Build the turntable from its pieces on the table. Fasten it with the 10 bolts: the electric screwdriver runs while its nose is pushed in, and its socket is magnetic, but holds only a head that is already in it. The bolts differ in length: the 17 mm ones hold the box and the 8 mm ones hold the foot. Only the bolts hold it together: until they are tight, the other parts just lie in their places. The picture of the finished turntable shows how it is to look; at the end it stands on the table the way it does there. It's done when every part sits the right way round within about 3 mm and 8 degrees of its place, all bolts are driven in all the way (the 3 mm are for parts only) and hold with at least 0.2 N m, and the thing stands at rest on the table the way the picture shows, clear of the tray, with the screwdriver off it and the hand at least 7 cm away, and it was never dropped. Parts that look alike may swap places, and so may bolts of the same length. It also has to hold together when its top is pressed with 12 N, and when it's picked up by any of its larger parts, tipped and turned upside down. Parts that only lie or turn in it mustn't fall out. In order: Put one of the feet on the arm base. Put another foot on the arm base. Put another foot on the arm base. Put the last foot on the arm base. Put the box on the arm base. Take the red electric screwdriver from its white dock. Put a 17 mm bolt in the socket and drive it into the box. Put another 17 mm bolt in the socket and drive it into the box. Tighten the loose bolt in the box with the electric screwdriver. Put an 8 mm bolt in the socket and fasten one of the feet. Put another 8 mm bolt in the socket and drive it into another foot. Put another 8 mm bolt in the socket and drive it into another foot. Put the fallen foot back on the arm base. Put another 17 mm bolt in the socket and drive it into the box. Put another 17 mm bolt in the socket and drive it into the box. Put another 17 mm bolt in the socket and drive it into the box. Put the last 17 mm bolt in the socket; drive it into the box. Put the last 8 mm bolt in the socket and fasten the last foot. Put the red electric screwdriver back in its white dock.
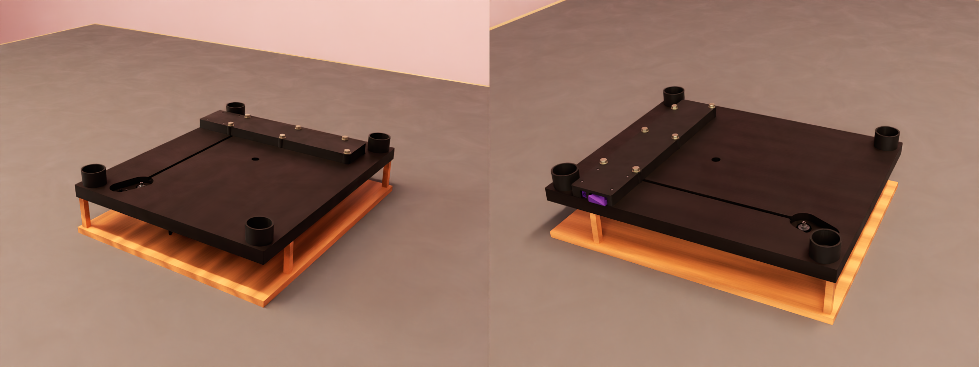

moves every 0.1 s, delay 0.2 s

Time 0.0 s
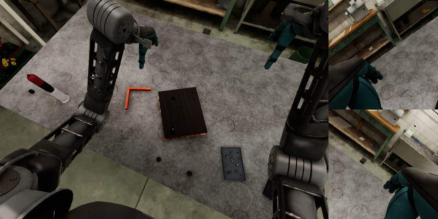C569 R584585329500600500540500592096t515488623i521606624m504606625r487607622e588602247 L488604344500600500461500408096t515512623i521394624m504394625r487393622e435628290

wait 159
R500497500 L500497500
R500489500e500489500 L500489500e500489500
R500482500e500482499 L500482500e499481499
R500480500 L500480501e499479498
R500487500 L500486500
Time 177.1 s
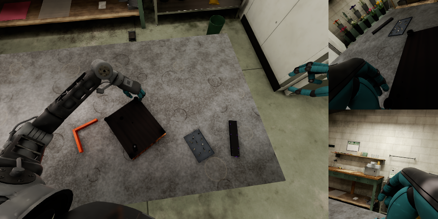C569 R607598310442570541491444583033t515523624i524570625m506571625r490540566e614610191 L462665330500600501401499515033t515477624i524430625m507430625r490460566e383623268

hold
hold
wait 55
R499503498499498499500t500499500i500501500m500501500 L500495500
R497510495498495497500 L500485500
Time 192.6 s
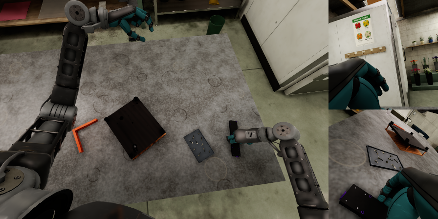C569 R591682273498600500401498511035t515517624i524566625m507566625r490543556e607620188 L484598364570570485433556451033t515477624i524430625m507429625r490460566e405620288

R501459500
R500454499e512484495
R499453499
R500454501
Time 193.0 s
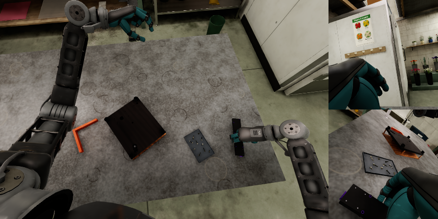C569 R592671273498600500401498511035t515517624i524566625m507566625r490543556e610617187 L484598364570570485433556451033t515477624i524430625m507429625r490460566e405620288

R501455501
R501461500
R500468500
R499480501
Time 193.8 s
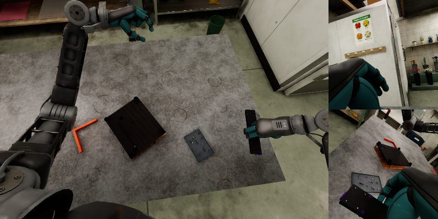C569 R592642274498600500401498511035t515517624i524566625m507566625r490543556e615608188 L484598364570570485433556451033t515477624i524430625m507429625r490460566e405621288

Rt502519497
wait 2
B500500503
B500500512
B499500526
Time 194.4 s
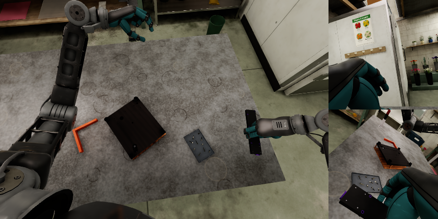C569 R592642274498600500401498511035t515517625i524566625m507566625r490543556e615608188 L484598364570570485433556451033t515477624i524430625m507429625r490460566e405621288

B499500541
B499499554
B498499563
B498499570
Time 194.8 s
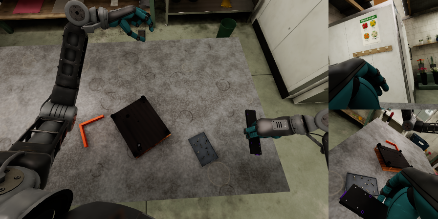C569 R590641280498600500400498508035t515517625i524566625m507566625r490543556e616607192 L480597367570570487435556449033t515477624i524430625m507429625r490460566e406620290

Rt501519496 L499500500 B498499573
B498500574
B498500570
B498499564
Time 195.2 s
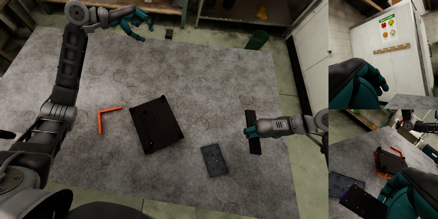C569 R586644281498600499400498507034t515517625i524566625m507566625r490543556e613610193 L475599367570570488435556448033t515477624i524430625m507429625r490460566e402622291

B499499554
B499500543
R500500500501501500500 B499501529
B499500515
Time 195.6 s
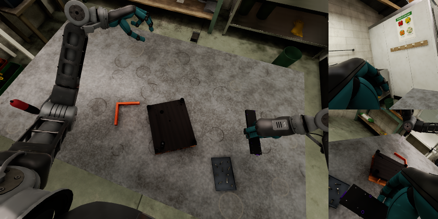C569 R590640279498600499400498508034t515517624i524566625m507566625r490543556e616606192 L479596366570570487435556449033t515477624i524430625m507429625r490460566e405618289

hold
hold
hold
hold
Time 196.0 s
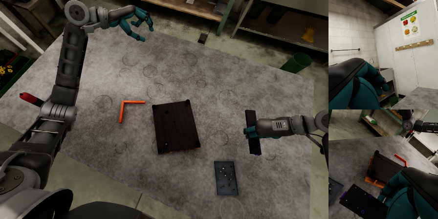C568 R590643274498600500401498512034t515517624i524566625m507566625r490543556e614609188 L482599364570570485433556451033t515477624i524430625m507429625r490460566e404621288

hold
hold
hold
hold
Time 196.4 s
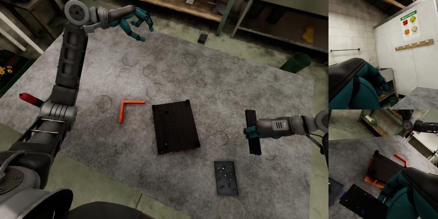C568 R590643274498600500401498511034t515517624i524566625m507566625r490543556e614609188 L482598365570570485433556451033t515477624i524430625m507429625r490460566e404621288

hold
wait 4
R497500501500501500500
R487501505500505500500
R476502509500510500500
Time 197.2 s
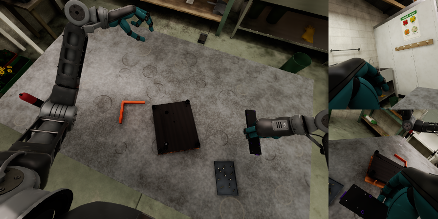C568 R590643274498600500401498511034t515517624i524566625m507566625r490543556e614609188 L482598365570570485433556451033t515477624i524430625m507429625r490460566e404621288

R465502513500514500500
R458502516500517500500
R456502519500519500500
R456501520500519500500
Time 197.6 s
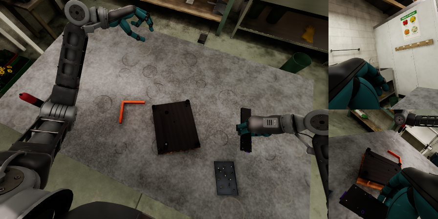C568 R581643278498600500403498525034t515517624i524566625m507566625r490543556e612611188 L482598365570570485433556451033t515477624i524430625m507429625r490460566e404621288

R456501520501519500500
R456501518501519501500
R455500518501518501500
R455498519500518500500
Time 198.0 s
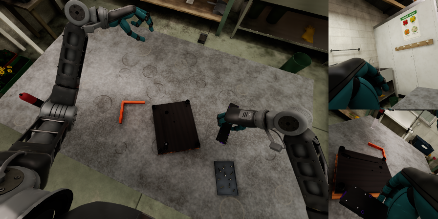C568 R562644286499600501414499551034t515517624i524566625m507566625r490543556e608617193 L482598365570570485433556451033t515477624i524430625m507429625r490460566e404621288

R455497518500519500500
R455498517500519500500
R457499516501519500500
R458500517501519500500
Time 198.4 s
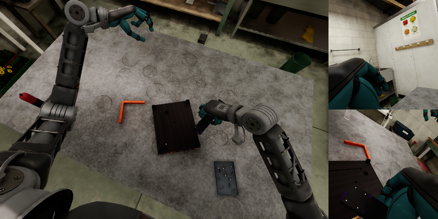C568 R543644294499600501431499572034t515517624i524566625m507566625r490543556e600623202 L482598365570570485433556451033t515477624i524430625m507429625r490460566e404621288

R458502519500519500500
R457505520500518500500
R457512519501518500500
R459520518501517500500
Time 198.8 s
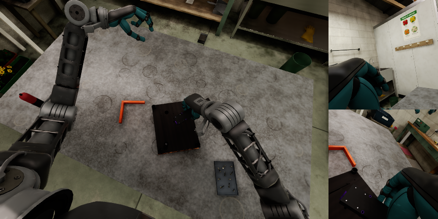C568 R524644302500600501454499589034t515517624i524566625m507566625r490543556e587629214 L482598365570570485433556451033t515477624i524430625m507429625r490460566e404621288

R465526515500515500500
R472527512500512500500
R482529509500508500500
R491529505500504500500
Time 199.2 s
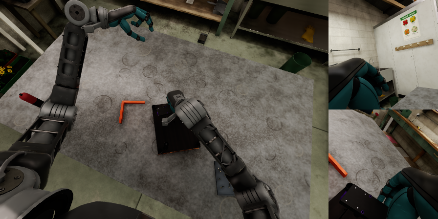C568 R507651310500600502477498597034t515517624i524566625m507566625r490543556e571634222 L482598365570570485433556451033t515477624i524430625m507429625r490460566e404621288

R497523502
R499516500501500500500
R500508500
hold
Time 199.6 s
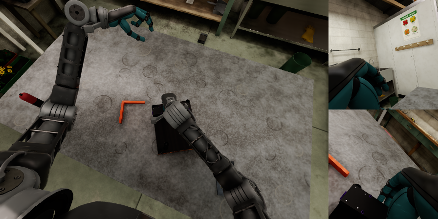C568 R502662313500600501485499599034t515517624i524566625m507566625r490543556e565636222 L482598365570570485433556451033t515477624i524430625m507429625r490460566e404621288

hold
hold
hold
hold
R500500500
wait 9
Rt500518497
hold
hold
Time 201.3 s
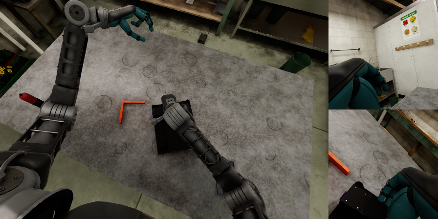C568 R502665313500600502485498599034t515517624i524566625m507566625r490543556e565637221 L482598365570570485433556451033t515477624i524430625m507429625r490460566e404621288

Rt501519496
hold
hold
hold
Rt502518497
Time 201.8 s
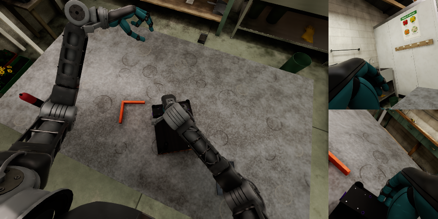C568 R502665313500600502485498599034t514517624i524566625m507566625r490543556e565637221 L482598365570570485433556451033t515477624i524430625m507429625r490460566e404621288

hold
hold
R500505501500501500500
R500510502500501499500
R499512502
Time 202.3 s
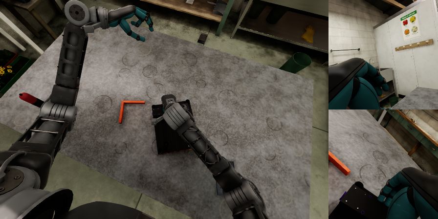C568 R502665313500600502485498599034t515517624i524566625m507566625r490543556e565637221 L482598365570570485433556451033t515477624i524430625m507429625r490460566e404621288

R499510501
R499506500
hold
hold
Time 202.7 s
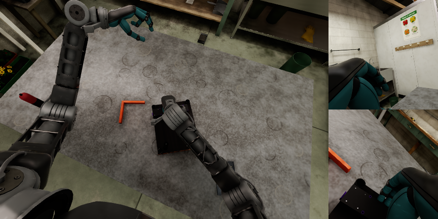C568 R502669313501600502486498599034t515517624i524566625m507566625r490543556e564638220 L482598365570570485433556451033t515477624i524430625m507429625r490460566e404621288

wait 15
Rt502519497
hold
hold
Rt502519496
hold
hold
hold
hold
hold
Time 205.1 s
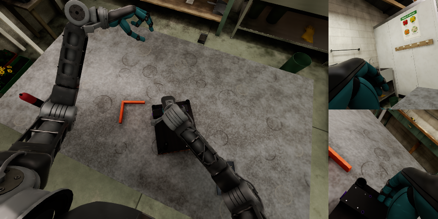C568 R501669313501600502486498599034t515517624i524566625m507566625r490543556e564638220 L482598365570570485433556451033t515477624i524430625m507429625r490460566e404621288

R500501500500501500500
R501502501
R501502501500501500500
R500502500
hold
R500502500
